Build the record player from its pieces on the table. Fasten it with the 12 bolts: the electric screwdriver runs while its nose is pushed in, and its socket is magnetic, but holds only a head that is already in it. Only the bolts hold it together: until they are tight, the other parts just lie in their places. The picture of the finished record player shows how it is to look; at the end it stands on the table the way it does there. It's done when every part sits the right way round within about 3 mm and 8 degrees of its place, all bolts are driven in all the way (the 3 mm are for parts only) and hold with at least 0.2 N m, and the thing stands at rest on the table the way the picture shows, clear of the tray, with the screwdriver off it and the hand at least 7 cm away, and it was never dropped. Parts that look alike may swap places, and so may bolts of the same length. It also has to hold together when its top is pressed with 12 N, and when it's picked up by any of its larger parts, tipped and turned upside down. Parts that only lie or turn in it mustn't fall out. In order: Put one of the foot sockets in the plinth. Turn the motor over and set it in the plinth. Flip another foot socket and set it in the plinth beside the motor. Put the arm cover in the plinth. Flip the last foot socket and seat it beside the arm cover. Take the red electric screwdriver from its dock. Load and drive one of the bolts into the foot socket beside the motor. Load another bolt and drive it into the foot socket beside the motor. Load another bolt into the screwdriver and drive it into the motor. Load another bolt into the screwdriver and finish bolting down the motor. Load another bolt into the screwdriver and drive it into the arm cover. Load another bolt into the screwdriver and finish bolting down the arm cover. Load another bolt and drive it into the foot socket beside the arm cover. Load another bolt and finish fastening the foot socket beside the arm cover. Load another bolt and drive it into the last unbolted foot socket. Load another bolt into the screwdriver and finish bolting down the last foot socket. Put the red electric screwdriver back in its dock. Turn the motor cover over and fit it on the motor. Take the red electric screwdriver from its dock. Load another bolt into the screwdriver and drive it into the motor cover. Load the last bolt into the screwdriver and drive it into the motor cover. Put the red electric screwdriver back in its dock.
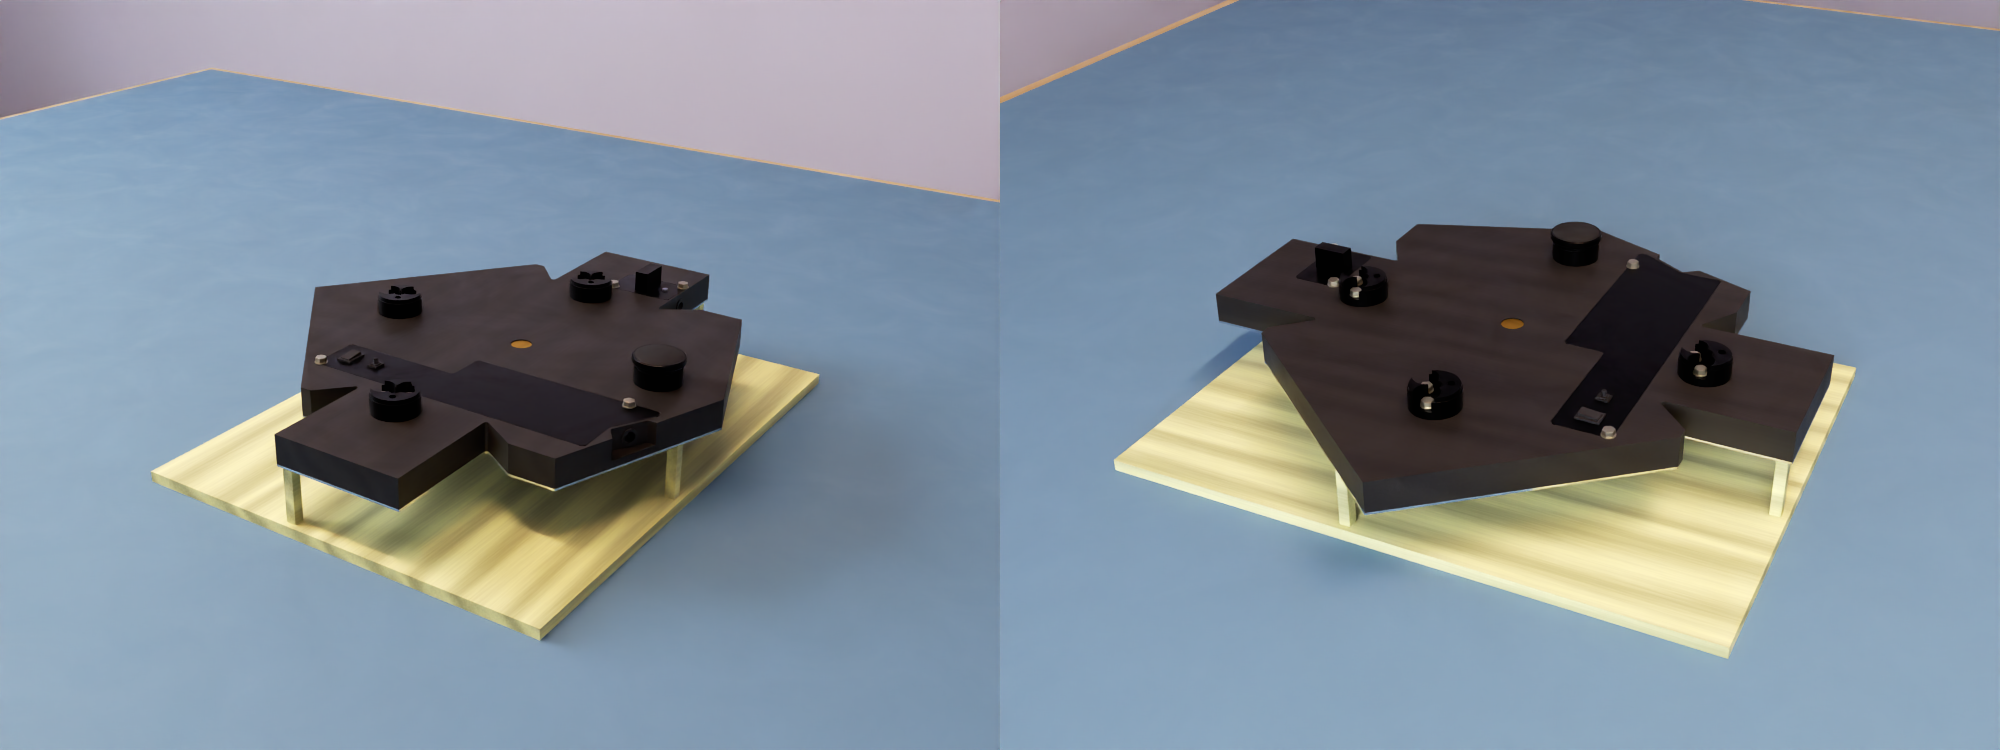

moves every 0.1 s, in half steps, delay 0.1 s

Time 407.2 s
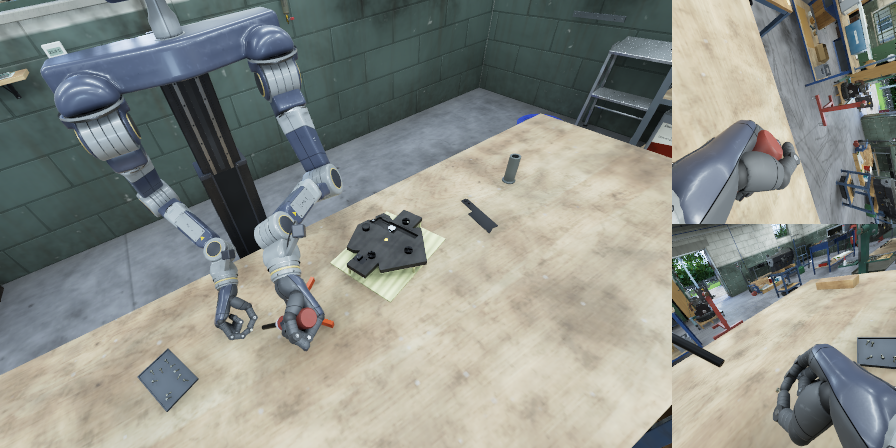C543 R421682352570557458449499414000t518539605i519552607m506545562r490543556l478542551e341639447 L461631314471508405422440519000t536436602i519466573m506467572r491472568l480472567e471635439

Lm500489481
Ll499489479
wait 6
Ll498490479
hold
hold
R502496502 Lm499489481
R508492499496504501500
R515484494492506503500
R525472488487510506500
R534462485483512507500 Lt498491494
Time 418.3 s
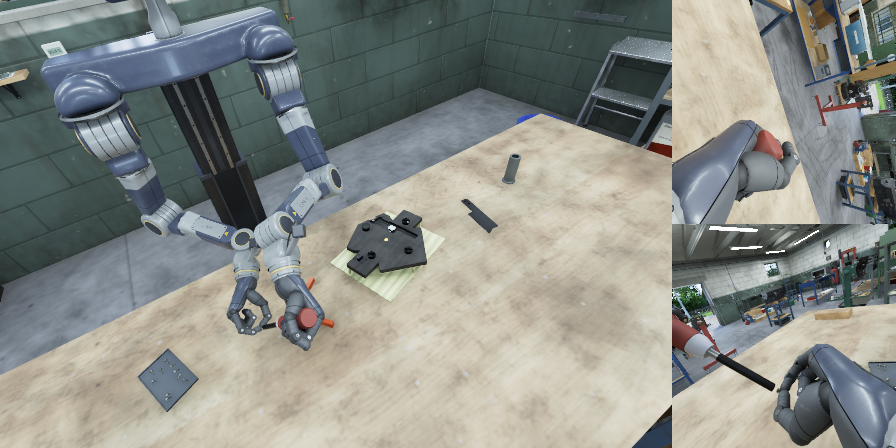C543 R433669345559553439439481423000t518539606i519552608m506545562r490543556l478542551e349645430 L461631314471508405422440519000t536435602i519466573m506467572r492471568l480472567e471635439

hold
hold
Lm500489481
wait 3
Ll498490480
hold
Lm501489481
hold
R500496500
R504494499
R506494499 Lt498491495
R502496500
Lr498485485
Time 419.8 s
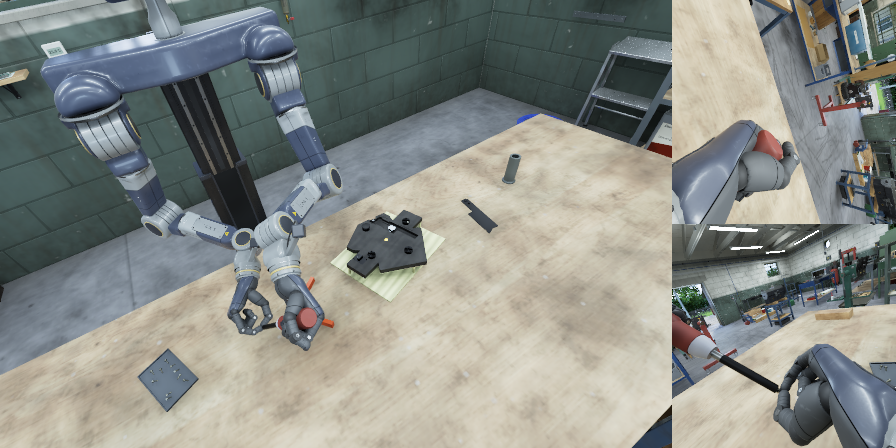C543 R434668345559553439439481423000t518539606i519552608m506545562r490543556l478542551e350646429 L461631314471508405422440519000t537435602i520466573m506467572r492471568l480472567e471635439

R498498502
hold
Lm500489482
hold
hold
Ll499489480
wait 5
Lt497490494
Ll498490480
Lm499489481
R502496502
R502494502
Lr498485486
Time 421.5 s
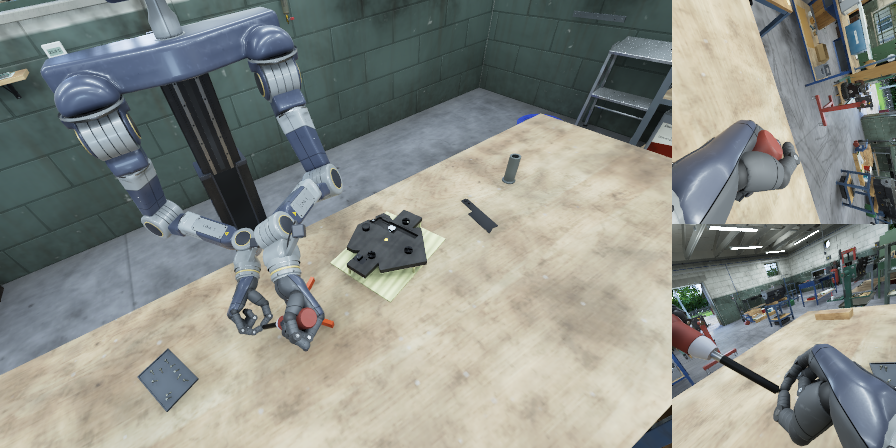C543 R434668345559553439439481423000t518539606i519552608m506545562r490543556l478542551e350646428 L461631314471508405422440519000t536436603i519466573m505467572r491471568l480472567e471635439

Lt497490493
hold
Lm500489481
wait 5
Lm501489482l499489480
hold
hold
hold
R500498502 Lt497491494
R498500502
hold
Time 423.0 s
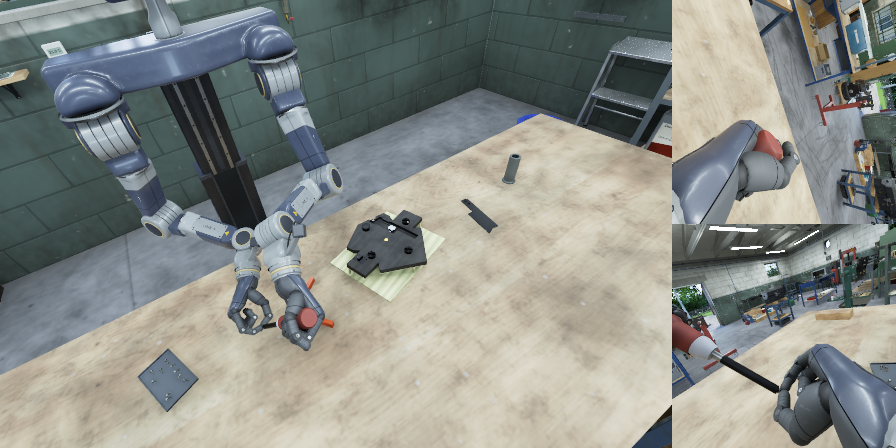C543 R434668345559553439439481423000t518539606i519552608m506545562r490543556l478542551e350646429 L461631314470508405422440519000t536435602i519466573m506467572r491471568l480472567e471635439

R498500502
R498500502 Lt498491495l498490480
Lm500489481
Lr499485485
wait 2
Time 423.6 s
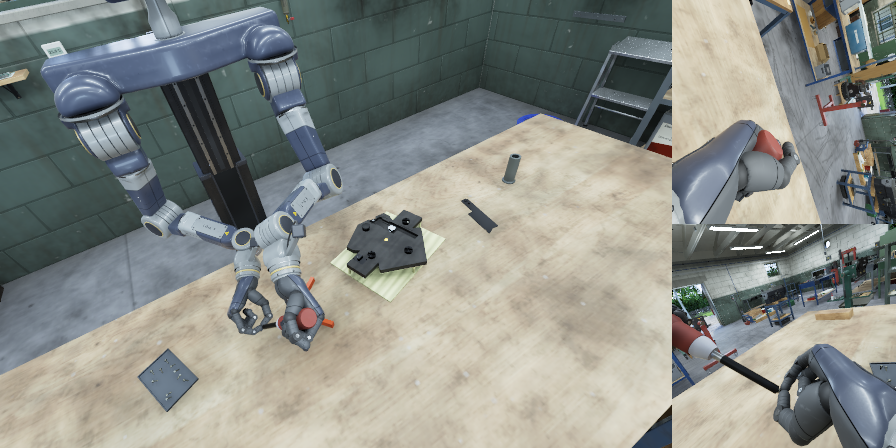C543 R434668345559553439439481423000t518539606i519552608m506545562r490543556l478542551e350646429 L461631314471508405422440519000t537435603i519466573m506467572r491471568l480472567e471635439

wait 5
Lr498485485
hold
Lm499489482
Lt497490494l499489480
R498500502
R495504505
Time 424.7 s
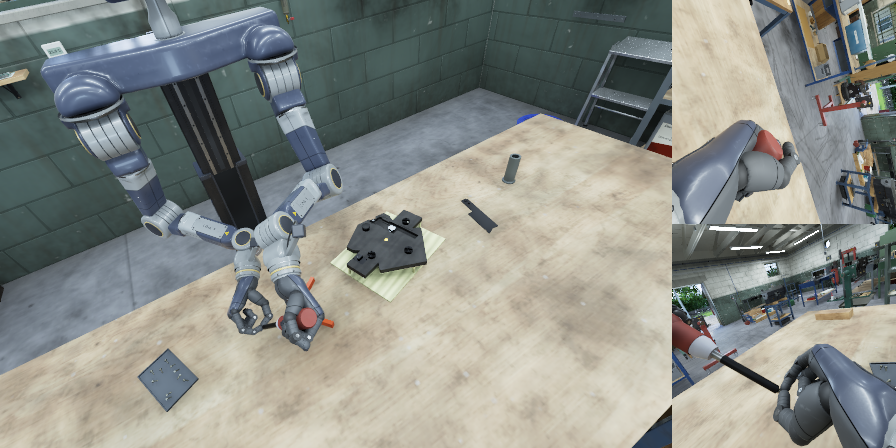C543 R434668345559553439439481423000t518539606i519552608m506545562r490543556l478542551e350646429 L461631314471508405422440519000t537435603i519466573m505467572r491471568l480472567e471635439

R489512508
R481520511
R472528514 Lt497490493m500489481l498489480
R466536519
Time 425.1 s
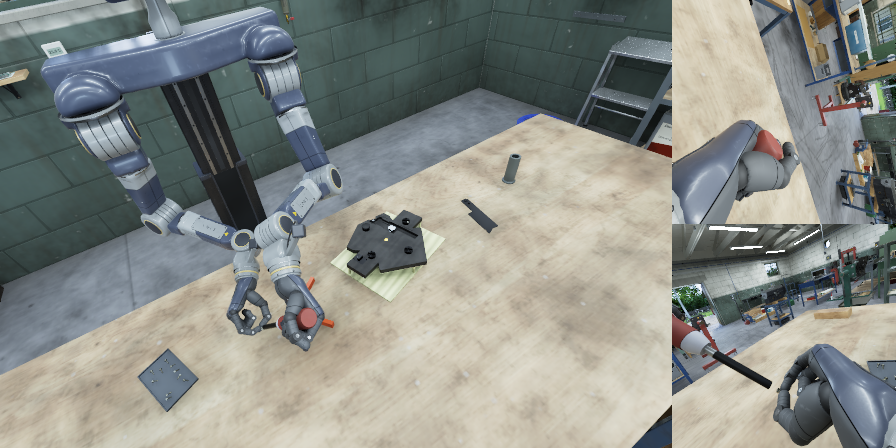C543 R431672346559553439439481423000t518539606i519552608m506545562r490543556l478542551e347645433 L461631314471508405422440519000t536435603i519466573m505467572r491471568l480472567e471635439

R465538521
R469534521
R474528518
R482522515 L500498502m501489482
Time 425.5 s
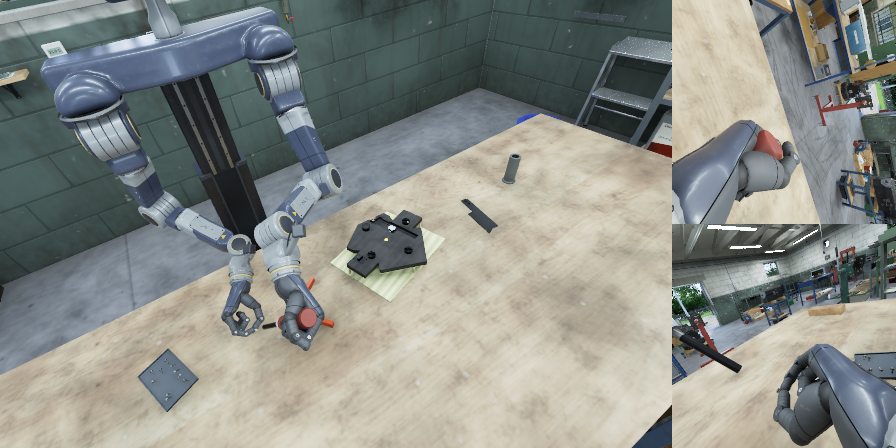C543 R424680351559553439439481423000t518539606i519552608m506545562r490543556l478542551e344643439 L461631314471508405422440519000t536435602i519466573m505467572r491471568l480472567e471635439

R487514508
R495506505
hold
hold
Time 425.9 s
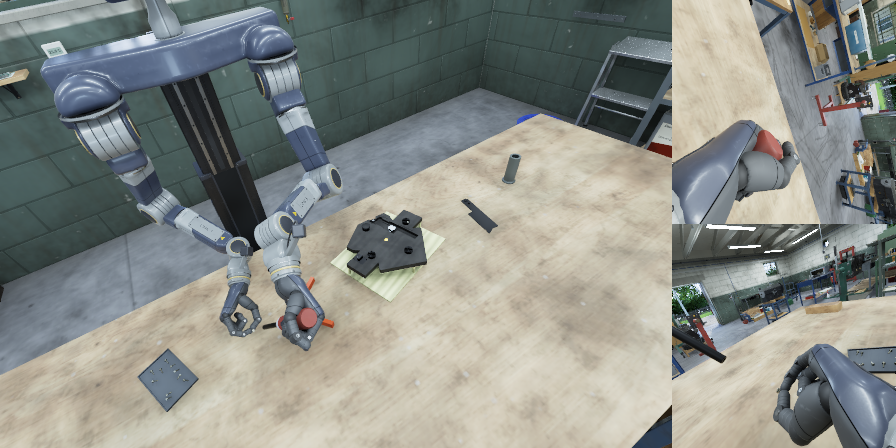C543 R422683352559553439439481423000t518539606i519552608m506545562r490543556l478542551e343642440 L461631314471508405422440519000t536435602i519466573m506467572r491471568l480472567e471635439

hold
hold
hold
Lt497491494l498489481
hold
Lm500489481
hold
hold
hold
hold
Li503492481r498485486
hold
hold
hold
hold
Lt498491495
hold
hold
hold
Li502492481
Lm499489482
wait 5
R504494499 Lm500489481
R510488499500500498500t502504497
R519476493501500496500 Ll499489480
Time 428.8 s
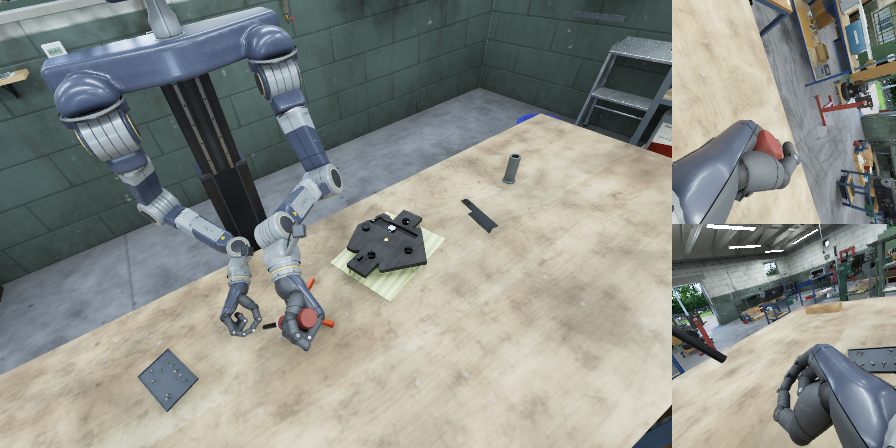C543 R423682351559553439439481423000t518539606i519552608m506545562r490543556l478542551e344643439 L461631314471508405422440519000t537435603i520466573m505467572r491471568l480472567e471635439

R530466485501500496500
R534460483501498496500 Lm501489482
R532458485501498494500
R526462486 Lr498486485
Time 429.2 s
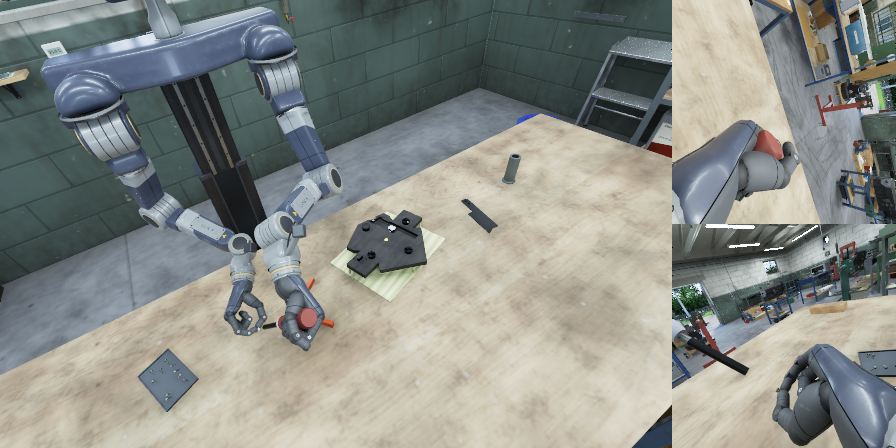C543 R430675348561552440439484423000t519539606i519552608m506545562r490543556l478542551e347644434 L461631314471508405422440519000t537435603i520466573m506467572r491471568l480472567e471635439

R521472489500500498500 Lt497490493
R511482494 Ll498489480
R506488499
Rt500505497
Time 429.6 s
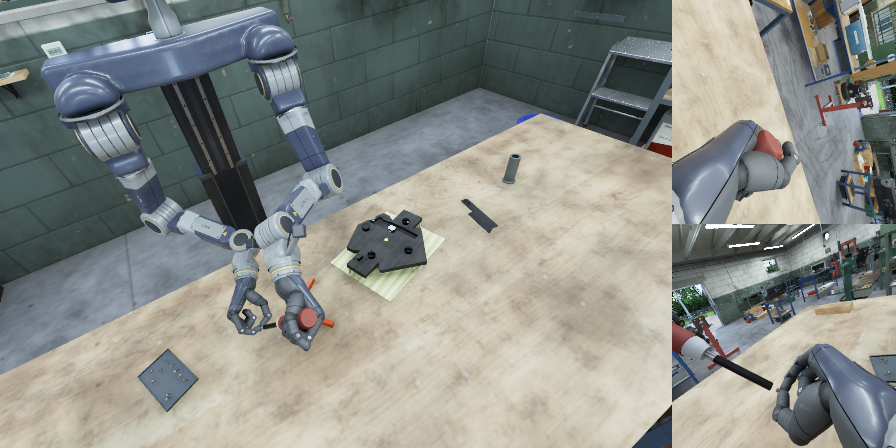C543 R433669346562551440438485423000t519539606i519552608m506545562r490543556l478542551e349645431 L461631314471508405422440519000t537435602i520466573m506467572r491471568l480472566e471635439

R500496502
hold
hold
Lt497491495m500489481r499485486
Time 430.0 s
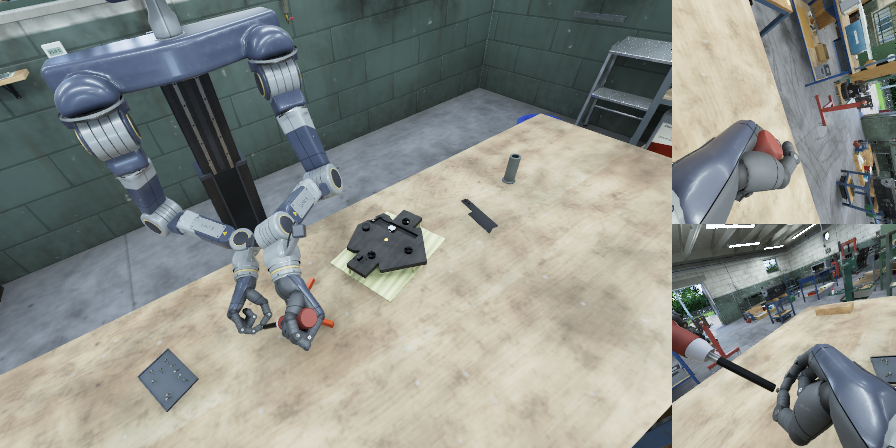C543 R434669346562551441438485423000t518539606i519552608m506545562r490543556l478542551e349645431 L461631314471508405422440519000t536435602i520466573m505467572r491471568l480472567e471635439

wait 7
Ll498489481
hold
hold
hold
hold
Lt497490494
Lm499489482
hold
hold
hold
Lt497490493
Lm500489482
Lr498486485
R500498500
R502496500
R502496500i501497498
hold
Lm501489482
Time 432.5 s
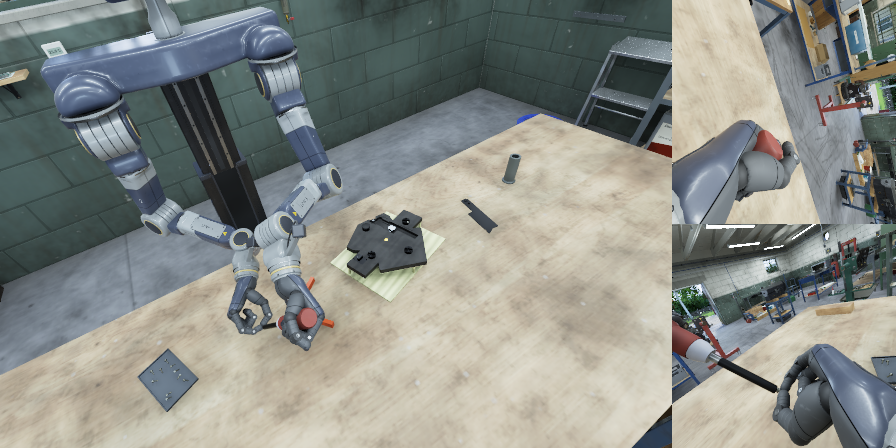C543 R434668345562551440438485423000t518539606i519552607m506545562r490543556l478542551e349645430 L461631314471508405422440519000t536435602i520466573m505467572r491471568l480472567e471635439

hold
hold
hold
Lt497491494
Lr498485486
hold
hold
Lt497491495
Lm500489481
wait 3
R500498500
